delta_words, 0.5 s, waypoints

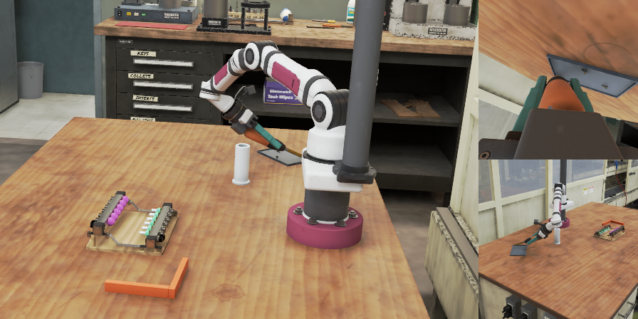R 128 596 1948, 76 64 10, -38 31 87, 32. Camera 652, 1 31 95, 100 -5 0

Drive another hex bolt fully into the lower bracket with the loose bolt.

R down 1 away 2 tipaway 33 cw 16 tipleft 9 close 32
